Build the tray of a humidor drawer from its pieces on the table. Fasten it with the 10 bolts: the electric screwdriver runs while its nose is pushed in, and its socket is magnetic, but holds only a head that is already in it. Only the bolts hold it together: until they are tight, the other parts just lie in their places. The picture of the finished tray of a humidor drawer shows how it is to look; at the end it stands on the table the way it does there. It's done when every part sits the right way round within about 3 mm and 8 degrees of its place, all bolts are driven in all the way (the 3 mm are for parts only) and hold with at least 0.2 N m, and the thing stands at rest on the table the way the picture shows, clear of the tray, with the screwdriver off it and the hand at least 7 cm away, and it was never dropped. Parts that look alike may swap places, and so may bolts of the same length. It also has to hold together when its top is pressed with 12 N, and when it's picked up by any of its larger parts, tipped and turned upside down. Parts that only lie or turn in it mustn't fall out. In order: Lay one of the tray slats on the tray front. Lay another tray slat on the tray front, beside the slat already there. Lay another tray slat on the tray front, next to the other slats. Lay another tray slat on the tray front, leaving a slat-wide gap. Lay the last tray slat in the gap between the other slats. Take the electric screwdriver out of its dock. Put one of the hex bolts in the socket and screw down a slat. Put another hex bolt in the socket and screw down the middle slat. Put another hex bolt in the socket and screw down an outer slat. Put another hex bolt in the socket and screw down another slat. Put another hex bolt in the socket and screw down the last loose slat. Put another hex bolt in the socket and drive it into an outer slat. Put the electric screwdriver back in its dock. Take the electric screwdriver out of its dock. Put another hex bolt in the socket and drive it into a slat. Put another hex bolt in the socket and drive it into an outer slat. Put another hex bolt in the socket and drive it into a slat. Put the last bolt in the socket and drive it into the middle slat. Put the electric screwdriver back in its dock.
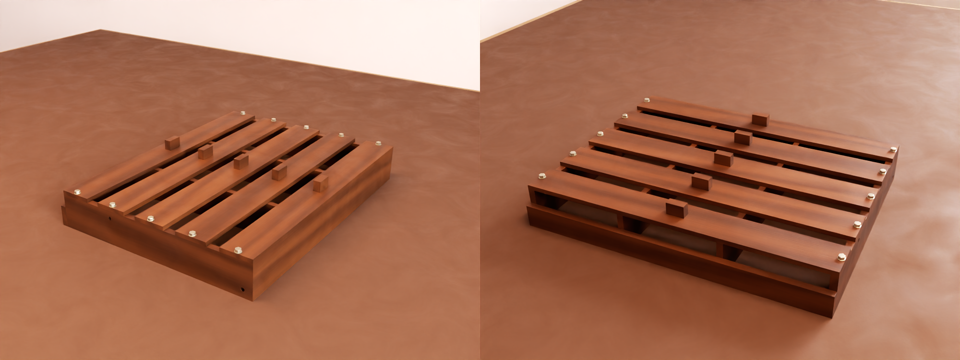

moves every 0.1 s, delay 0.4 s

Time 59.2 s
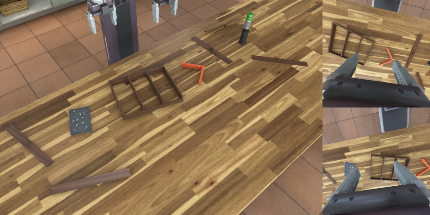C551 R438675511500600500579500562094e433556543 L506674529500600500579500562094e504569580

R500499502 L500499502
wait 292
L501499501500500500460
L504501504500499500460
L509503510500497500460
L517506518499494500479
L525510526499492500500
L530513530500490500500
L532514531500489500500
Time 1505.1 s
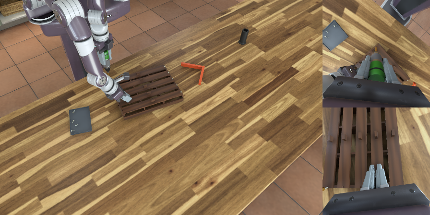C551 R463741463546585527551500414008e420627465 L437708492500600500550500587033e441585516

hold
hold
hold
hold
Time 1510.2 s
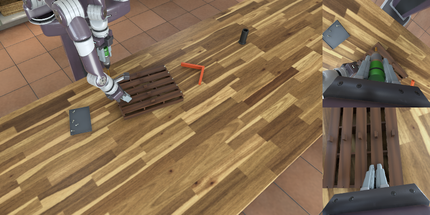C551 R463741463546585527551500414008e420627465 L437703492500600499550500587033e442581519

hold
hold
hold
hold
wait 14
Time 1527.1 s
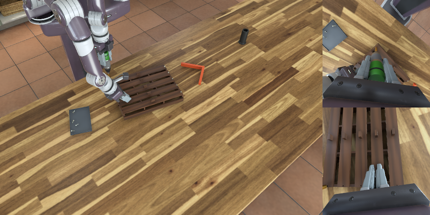C551 R462741463546585527551499414008e420627465 L437710493500600499550500587033e441586515

hold
hold
hold
hold
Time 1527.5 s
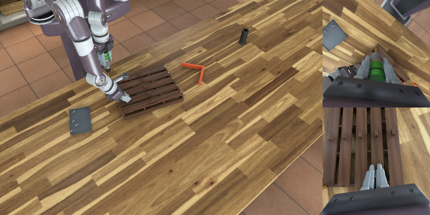C551 R462741463546585527551499414008e420627465 L437710493500600499550500587033e441586515

hold
hold
hold
hold
hold
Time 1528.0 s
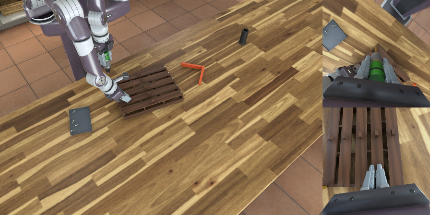C551 R462741463546585527551499414008e420627465 L437710493500600499550500587033e441586515

hold
hold
hold
hold
hold
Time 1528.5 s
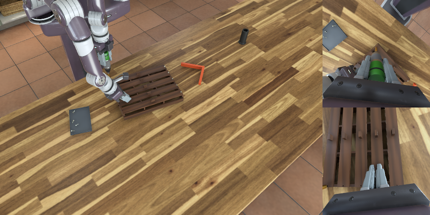C551 R462741463546585527551499414008e420627465 L437710493500600499550500587033e441586515

hold
hold
hold
hold
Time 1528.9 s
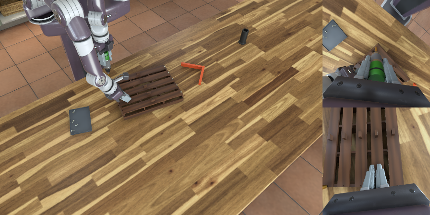C551 R462741463546585527551499414008e420627465 L437710493500600499550500587033e441586515

hold
hold
hold
hold
hold
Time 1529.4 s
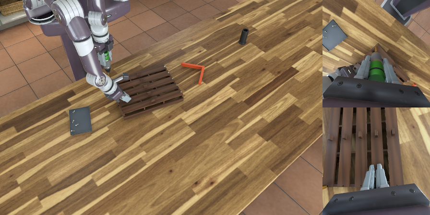C551 R462741463546585527551499414008e420627465 L437710493500600499550500587033e441586515

hold
hold
hold
hold
hold
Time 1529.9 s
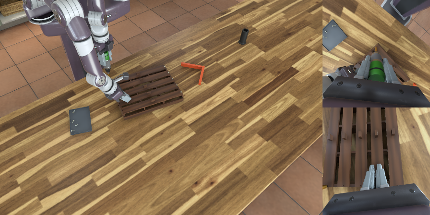C551 R462741463546585527551499414008e420627465 L437710493500600499550500587033e441586515

hold
hold
hold
hold
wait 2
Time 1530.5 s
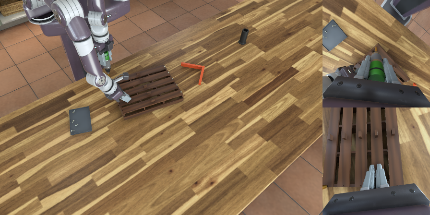C551 R462741463546585527551499414008e420627465 L437710493500600499550500587033e441586515

hold
hold
hold
hold
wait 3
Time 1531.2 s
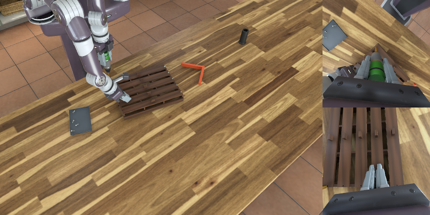C551 R462741463546585527551499414008e420627465 L437710493500600499550500587033e441586515

hold
hold
hold
hold
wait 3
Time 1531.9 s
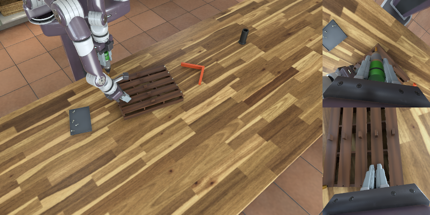C551 R462741463546585527551499414008e420627465 L437710493500600499550500587033e441586515

hold
hold
hold
hold
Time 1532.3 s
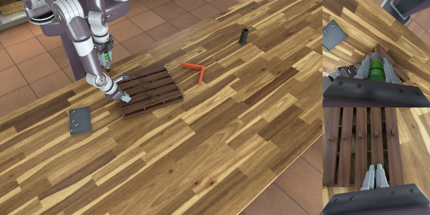C551 R462741463546585527551499414008e420627465 L437710493500600499550500587033e441586515

hold
hold
hold
hold
hold
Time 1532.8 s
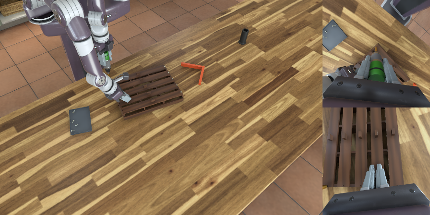C551 R462741463546585527551499414008e420627465 L437710493500600499550500587033e441586515

hold
hold
hold
hold
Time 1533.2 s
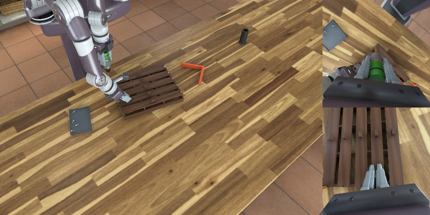C551 R462741463546585527551499414008e420627465 L437710493500600499550500587033e441586515

hold
hold
hold
hold
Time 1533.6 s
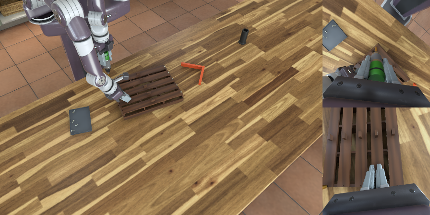C551 R462741463546585527551499414008e420627465 L437710493500600499550500587033e441586515

hold
hold
hold
hold
hold
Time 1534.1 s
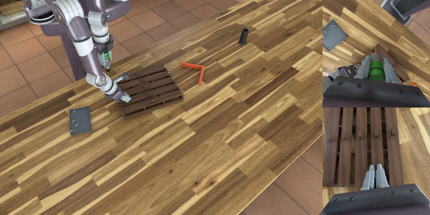C551 R462741463546585527551499414008e420627465 L437710493500600499550500587033e441586515

hold
hold
hold
hold
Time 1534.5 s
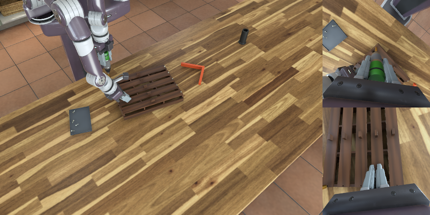C551 R462741463546585527551499414008e420627465 L437710493500600499550500587033e441586515

hold
hold
hold
hold
hold
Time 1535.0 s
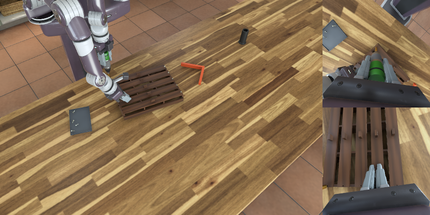C551 R462741463546585527551499414008e420627465 L437710493500600499550500587033e441586515

hold
hold
hold
hold
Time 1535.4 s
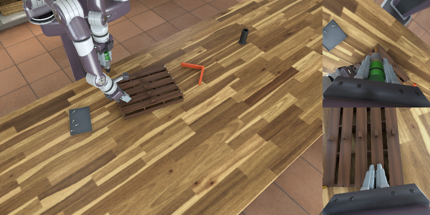C551 R462741463546585527551499414008e420627465 L437710493500600499550500587033e441586515

hold
hold
L500501501
L499502501
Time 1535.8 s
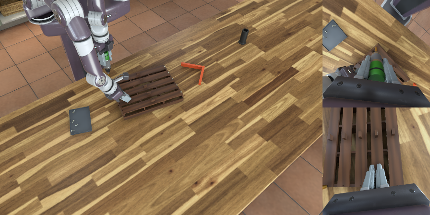C551 R462741463546585527551499414008e420627465 L437710493500600499550500587033e441586515

L499503501
hold
hold
hold
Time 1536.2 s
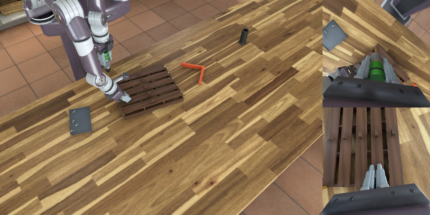C551 R462741463546585527551499414008e420627465 L437710493500600499550500587033e441587515

hold
hold
L500502501
hold
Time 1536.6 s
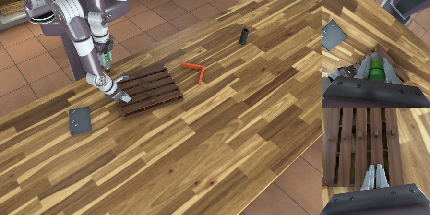C551 R462741463546585526551499414008e420627465 L437710493501600500550500587033e441587515

hold
hold
L500502501
hold
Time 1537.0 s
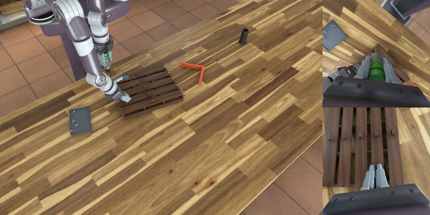C551 R462741463546585526551499414008e420627465 L437710493500600499550500587033e441587515

L500502501
hold
hold
hold
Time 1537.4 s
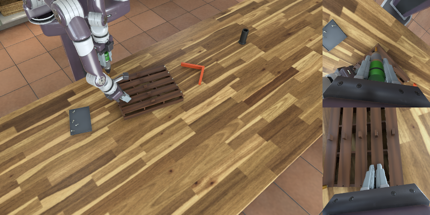C551 R462741463546585526551499414008e420627465 L437710493500600500550500587033e441587515

hold
hold
L499502501
hold
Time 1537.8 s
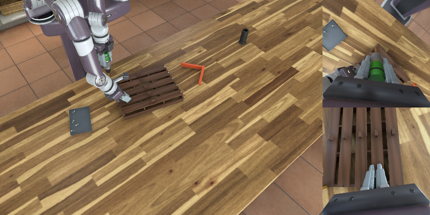C551 R462741463546585526551499414008e420627465 L437711493500600499550500587033e441587514

hold
hold
hold
L500502501
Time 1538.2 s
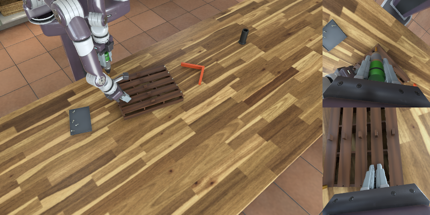C551 R462741463546585527551499414008e420627465 L437711493500600500550500587033e441587514

hold
L499502501
hold
hold
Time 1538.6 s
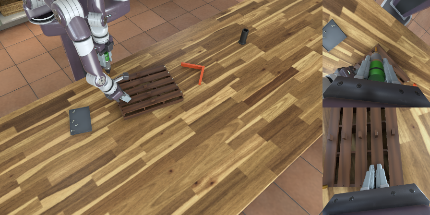C551 R462741463546585527551499414008e420627465 L437711493500600500550500587033e441587514

hold
L500502501
hold
hold
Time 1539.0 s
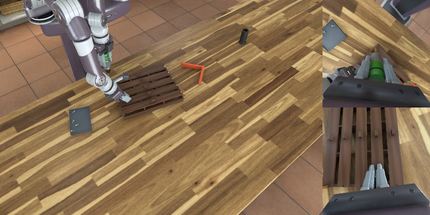C551 R462741463546585527551499414008e420627465 L437711493501600500550500587033e441587514

hold
hold
hold
L500502501
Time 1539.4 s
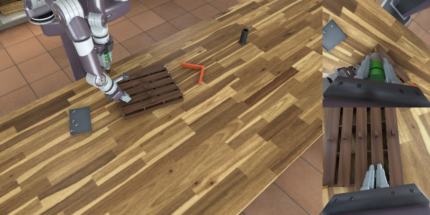C551 R462741463546585526551499414008e420627465 L437711493500600500550500587033e441588514

hold
L500502501
L500503501
L500502501
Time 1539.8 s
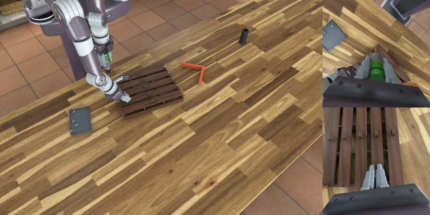C551 R462741463546585526551499414008e420627465 L437711493500600500550500587033e441588514

hold
hold
hold
hold
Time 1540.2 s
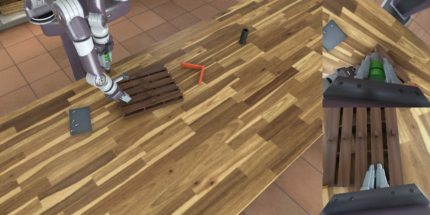C551 R462741463546585526551499414008e420627465 L437711493500600499550500587033e441588514

L500502501
R500499501 L500499501
hold
hold
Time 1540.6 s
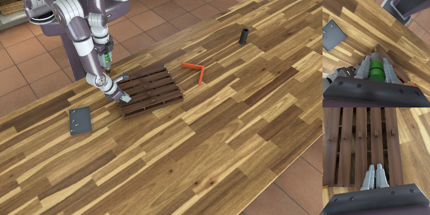C551 R462741463546585526551499414008e420627465 L437711493500600500550500587033e441588514

hold
L500500501
hold
hold
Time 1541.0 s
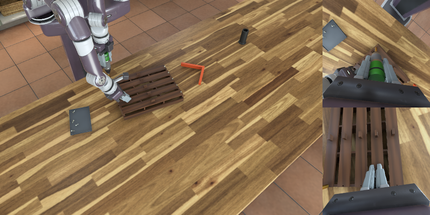C551 R462741463546585527551499414008e420627465 L437711493500600500550500587033e441587514

hold
hold
hold
hold
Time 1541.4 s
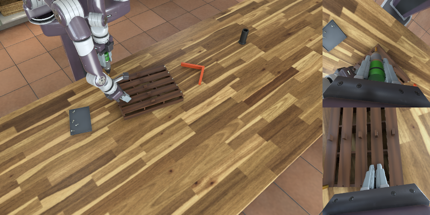C551 R462741463546585526551499414008e420627465 L437711493500600500550500587034e441587514

hold
hold
hold
L500500501500500500500
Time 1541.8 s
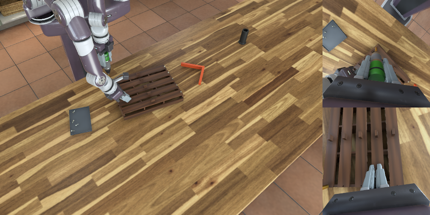C551 R462741463546585526551499414008e420627465 L437711493500600499550501587033e441587514

hold
R500500501
R500502501
L500499502
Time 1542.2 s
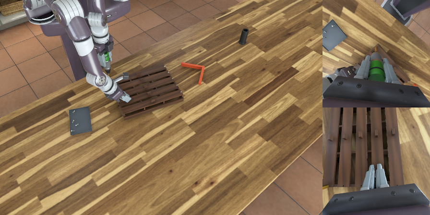C551 R462741463546585526551499414008e420627465 L437711493500600499550500587034e441587514

R500502502 L500500502
L500500501
hold
hold
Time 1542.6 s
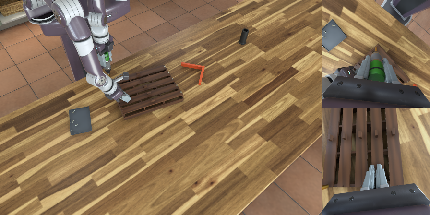C551 R462741463546585526551499414008e420627465 L437711493500600500550500587033e441587514

hold
hold
L500500501
hold
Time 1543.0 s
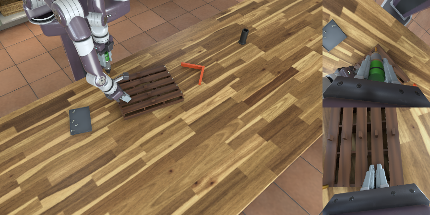C551 R462741463546585526551499414008e420627465 L437711492500600500550500587033e441587514

hold
hold
hold
hold
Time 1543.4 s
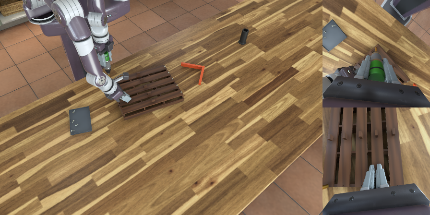C551 R462741463546585526551499414008e420627465 L437710493500600500550500587033e441587514

hold
hold
hold
hold
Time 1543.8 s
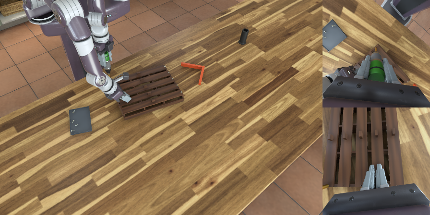C551 R462741463546585526551499414008e420627465 L437710493500600500550500587033e441587515

hold
hold
hold
hold
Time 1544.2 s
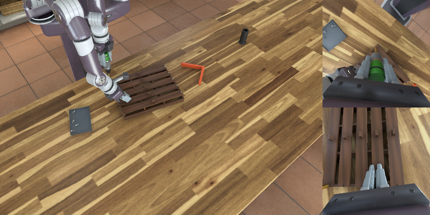C551 R462741463546585526551499414008e420627465 L437710493500600500550500587033e441587514

hold
hold
hold
hold
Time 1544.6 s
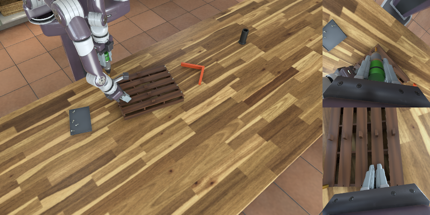C551 R462741463546585526551499414008e420627465 L437710493500600500550500587033e441587515

hold
hold
hold
hold
